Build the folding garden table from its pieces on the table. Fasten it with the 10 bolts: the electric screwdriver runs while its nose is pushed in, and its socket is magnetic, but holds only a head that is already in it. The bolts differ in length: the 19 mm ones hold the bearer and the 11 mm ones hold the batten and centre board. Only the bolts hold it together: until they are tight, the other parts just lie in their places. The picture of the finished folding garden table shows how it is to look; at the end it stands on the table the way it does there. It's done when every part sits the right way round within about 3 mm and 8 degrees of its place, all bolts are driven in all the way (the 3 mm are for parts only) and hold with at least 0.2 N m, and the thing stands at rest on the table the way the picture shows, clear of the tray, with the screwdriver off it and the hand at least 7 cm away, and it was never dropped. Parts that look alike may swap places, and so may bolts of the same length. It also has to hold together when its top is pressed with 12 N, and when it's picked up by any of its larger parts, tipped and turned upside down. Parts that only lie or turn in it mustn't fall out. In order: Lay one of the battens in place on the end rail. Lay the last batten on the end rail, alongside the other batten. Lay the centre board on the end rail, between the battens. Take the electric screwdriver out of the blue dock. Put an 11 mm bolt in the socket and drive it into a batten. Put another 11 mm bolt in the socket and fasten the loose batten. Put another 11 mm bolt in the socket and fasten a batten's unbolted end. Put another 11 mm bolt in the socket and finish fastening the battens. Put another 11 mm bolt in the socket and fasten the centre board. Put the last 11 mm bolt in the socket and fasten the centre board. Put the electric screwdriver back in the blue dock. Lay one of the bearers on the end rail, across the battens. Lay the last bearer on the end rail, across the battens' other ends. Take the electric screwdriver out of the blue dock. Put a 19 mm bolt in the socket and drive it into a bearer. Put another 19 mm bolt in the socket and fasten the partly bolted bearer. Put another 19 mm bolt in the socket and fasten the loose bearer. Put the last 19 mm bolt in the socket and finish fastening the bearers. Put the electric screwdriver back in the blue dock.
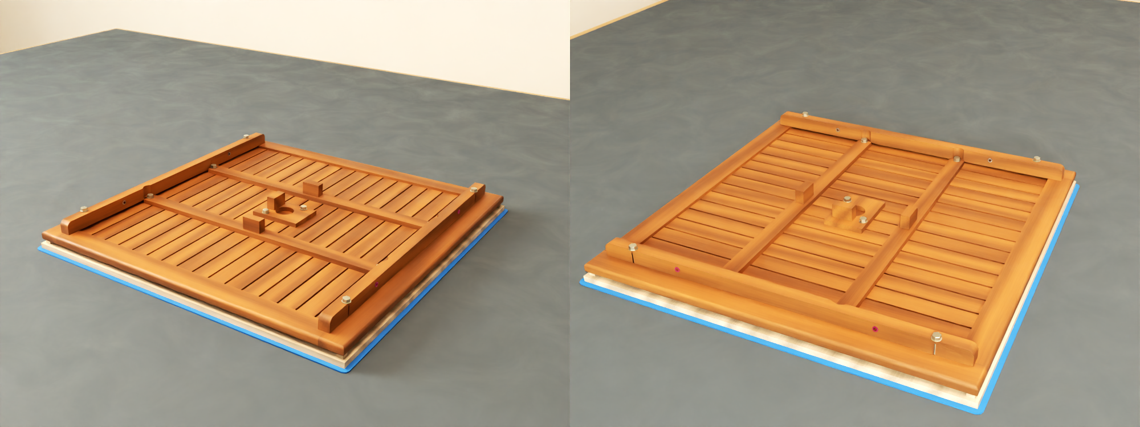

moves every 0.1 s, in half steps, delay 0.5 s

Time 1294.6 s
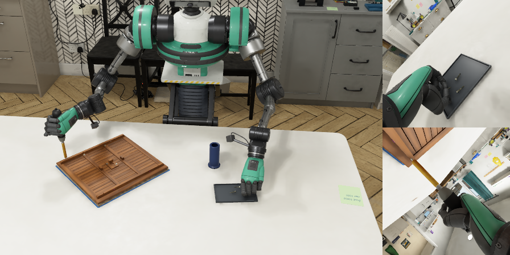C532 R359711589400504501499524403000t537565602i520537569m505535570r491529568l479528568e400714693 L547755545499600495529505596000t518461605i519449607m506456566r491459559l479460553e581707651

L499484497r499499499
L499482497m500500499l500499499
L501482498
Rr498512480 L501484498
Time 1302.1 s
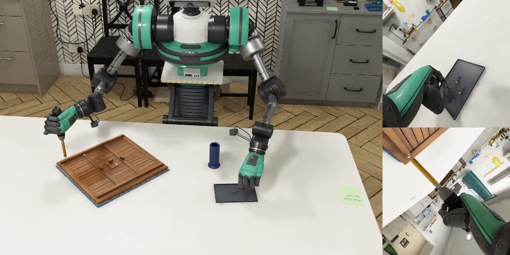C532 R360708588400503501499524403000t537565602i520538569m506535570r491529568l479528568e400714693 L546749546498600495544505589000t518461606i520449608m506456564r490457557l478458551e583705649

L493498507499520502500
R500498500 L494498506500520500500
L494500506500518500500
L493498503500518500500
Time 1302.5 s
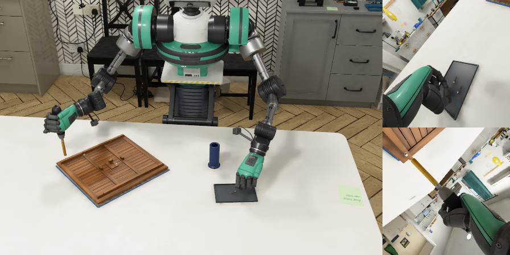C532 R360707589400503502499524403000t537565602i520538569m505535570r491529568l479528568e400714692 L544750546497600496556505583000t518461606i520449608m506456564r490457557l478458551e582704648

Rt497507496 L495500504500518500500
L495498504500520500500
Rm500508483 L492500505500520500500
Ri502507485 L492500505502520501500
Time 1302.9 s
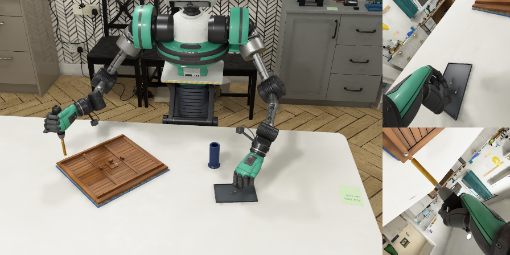C532 R360707589400503502499524403000t537565602i520538569m505535570r491529568l479528568e400714692 L543749548497600496567505574000t518461606i520449608m506456564r490457557l478458551e582703647

L492502505502520501500
L492500505500518500500
L494500506500518500500
L494498506500518500500
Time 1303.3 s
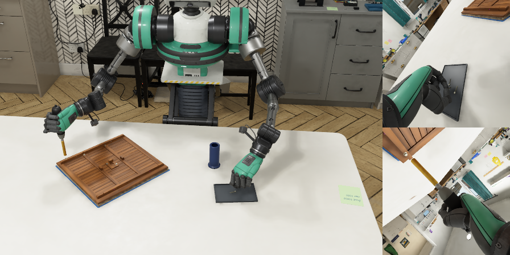C532 R360707588400503502499524403000t537565602i520538569m505535570r491529568l479528568e400714692 L542750548496600497575505566000t518461606i520449608m506456564r490457557l478458551e581702645

L494498506500520500500
Ri501507485r498512480 L492498505500520500500
L492500505500520500500
L492500505500518500500
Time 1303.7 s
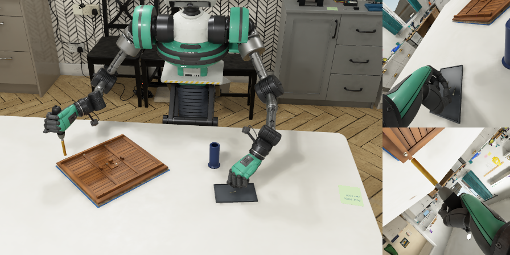C532 R360707588400503502499524403000t537565602i520538569m505535570r491529568l479528568e400714692 L540750549496600498584505554000t518461606i520449608m506456564r490457557l478458551e578700643

L492500505500518500500
L493498503500520500500
L495500504500520500500
L495500504500520500500i501505496
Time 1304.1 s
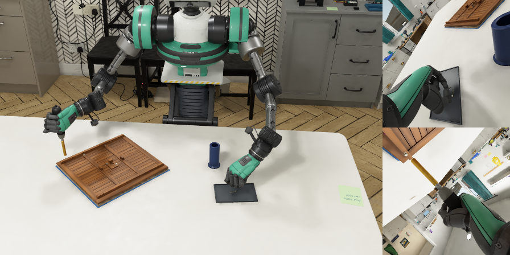C532 R360707588400503502499524403000t537565602i520538569m505535570r491529568l479528568e400714692 L539750550495600498591505542000t518461606i520449608m506456564r490457557l478458551e576698640

Ri500507484 L495500504500518500500
L494502506500516500500
L494506506500514500500
L498512503500510500500
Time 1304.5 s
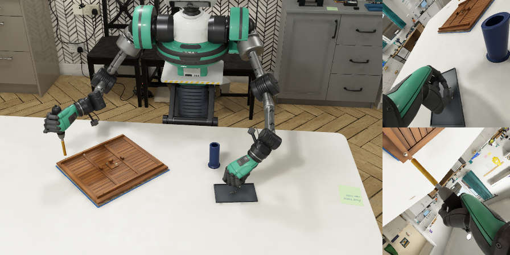C532 R360707589400503502499524403000t537565602i520538569m505535570r491529568l479528568e400714692 L537750551495600499596505529000t518461606i520449608m506456564r490457557l478458551e573695637

L497516501
L499518502
L500514500
L500508500
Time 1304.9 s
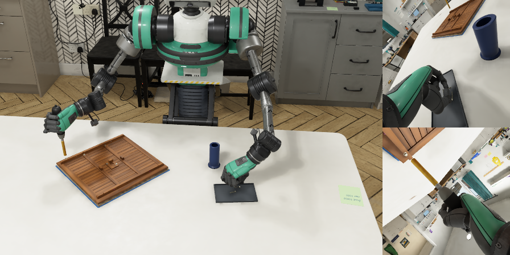C532 R360707588400503502499524403000t536565602i520538569m505536570r491529568l479528568e400714692 L536751552495600499598505517000t518461606i520449608m506456564r490457557l478458551e569692634

Ri501507484 L500504500
hold
hold
L502504501
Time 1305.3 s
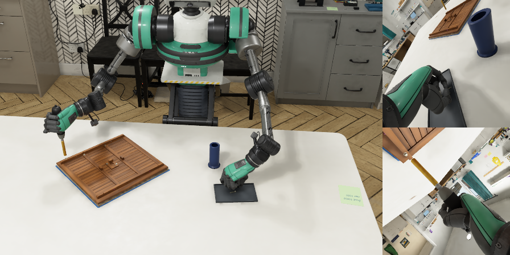C532 R360707588400503502499524403000t536565602i520538569m505536570r491529568l479528568e400714692 L535753552495600500599505514000t518461606i520449608m506456564r490457557l478458551e566690633

hold
hold
hold
hold
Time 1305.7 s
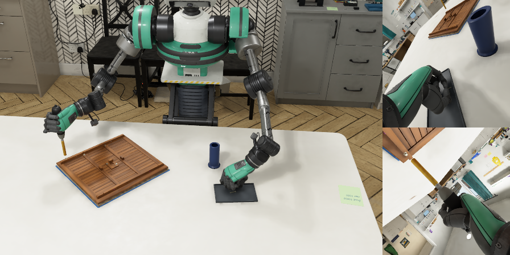C532 R360707589400503502499524403000t536565602i520538569m505535570r491529568l479528568e400714692 L535754552495600499599505514000t518461606i520449608m506456564r490457557l478458551e565689632

hold
hold
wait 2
Rt498507496
Rl499513477
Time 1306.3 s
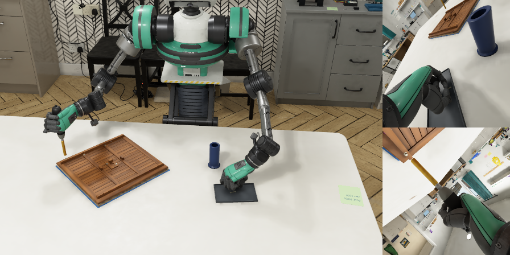C532 R360707589400503502499524403000t536565602i520538569m505535570r491529568l479528568e400714692 L535754552495600499599505514000t518461606i520449608m506456564r490457557l478458551e565689632

Lt501498499
hold
Ri502507485
hold
Rl498512477
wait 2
Ri501507484
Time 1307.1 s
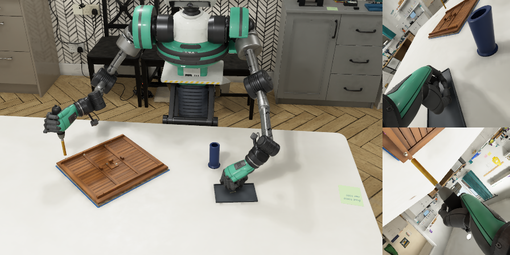C532 R360707589400503502499524403000t537565602i520538569m505535570r491529568l479528568e400714692 L535754552495600499599505514000t518461606i520449608m506456564r490457557l478458551e565689632

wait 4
Li500504497
Ri500507485 Lt500499500i500502499
Lt500501500i500499500
hold
Rt497507496 Lt500503500i500498500
Rm500508483 Lt500504500i500497500
Rr499512479 Lt500507502i500495500m500500501
Lt500507502i499494500m500501505r500502503l500502504
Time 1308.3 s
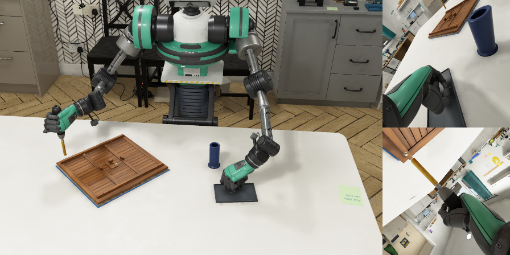C532 R360707589400503502499524403000t537565602i520538569m505535570r491529568l479528568e400714692 L535754552495600499599505514000t518461606i519449608m506456564r490457557l478458551e565689632

Lt500507502m500501507r501503504l500501503
Ri501507484 Lt499505501m500501507r500501506l501503504
Lt499504501m500500505r500500504l501502503
Lm500500503r500499503l501501503
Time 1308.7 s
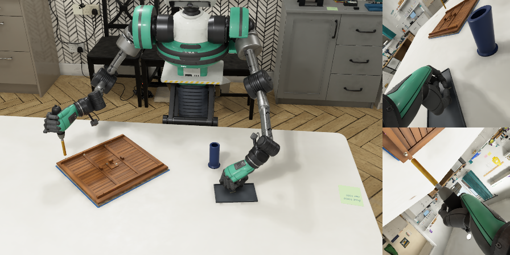C532 R360707589400503502499524403000t537565602i520538569m505535570r491529568l479528568e400714692 L535754552495600499599505514000t518463605i520446608m506456564r490457557l478458551e565689632

Lr500500502l500500502
L503502502m500500501r500500502
L503498502t500501501l500500501
L503488502t500500501r500500501l500500501
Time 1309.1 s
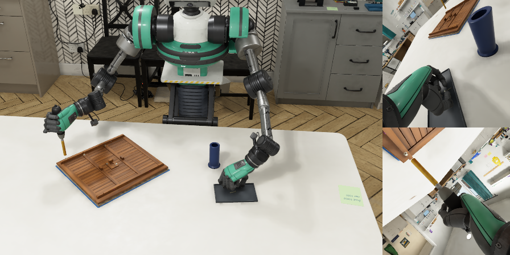C532 R360707589400503502499524403000t537565602i520538569m506535570r491529568l479528568e400714692 L535754552495600499599505514005t518469606i519441608m506457571r490460562l479461556e565689632

Rr498512480 L502478501
L502474501t500497500
L502480501t500496499
hold
hold
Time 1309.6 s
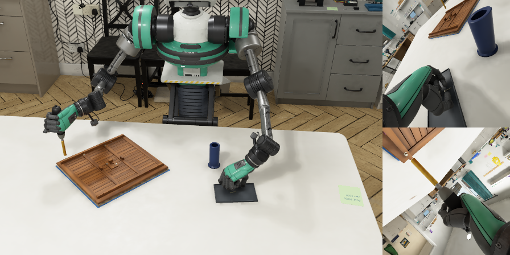C532 R360707589400503502499524403000t537565602i520538569m506535570r491529568l479528568e400714692 L535754552495600500599505514006t517470606i519440608m507457574r490460565l479462558e565689632

Lt500499500
hold
L501498503
hold
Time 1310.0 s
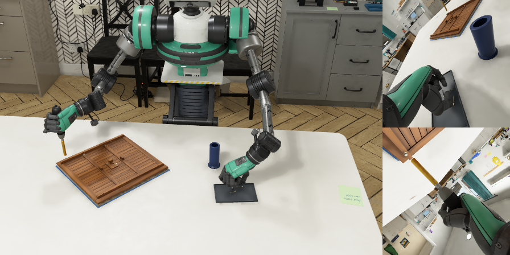C532 R360707589400503502499524403000t537565602i520538569m506535570r491529568l479528568e400714692 L536750552495600499599505514004t517468607i519440608m507457574r490460566l479462559e568690633

Rt497507495
hold
hold
Rt497507496
hold
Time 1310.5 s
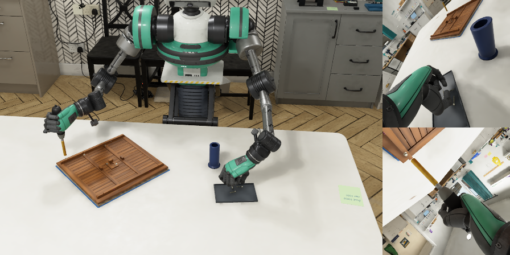C532 R360707588400503502499524403000t537565602i520538569m506535570r491529568l479528568e400714692 L536749552495600500599505514002t517466606i519440608m507457574r490460566l479462559e568690633

Rl498513478
hold
L500496500
L500488500
L502480501500498500500t500502500i499498500
L502476501500490500500
Ri502507485 L502478501500480500500
L501484503500472500500e539528528
L501494503500466500500
L501500503500462500500
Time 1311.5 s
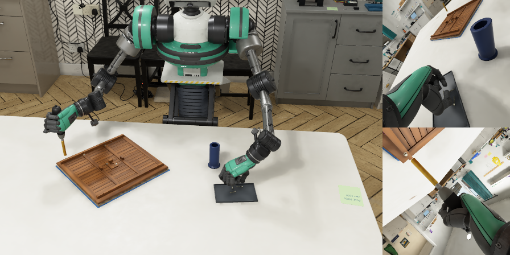C532 R360707588400503502499524403000t536566601i520538569m506535570r491529568l479528568e400714692 L536749552495600500599505514002t517466606i519440608m507457574r490460566l479462559e568690633

L501500503500460500500
Ri501507484 L502498501500460500500
L502498501500462500500
L499498502499462502500
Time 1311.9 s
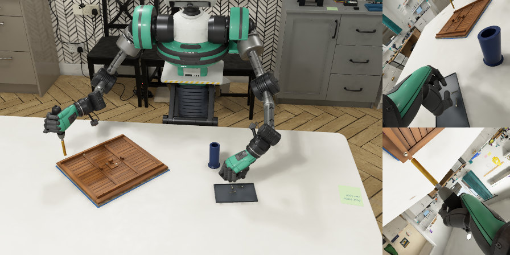C532 R360707588400503502499524403000t536566601i520538569m506535570r491529568l479528568e400714692 L536745552495600499597505523005t517467606i518439608m507457574r490460566l479462559e574694637

L501500503499462502500
L501500503500460500500
L499498502500460500500
Rr498512479 L499498502500462500500
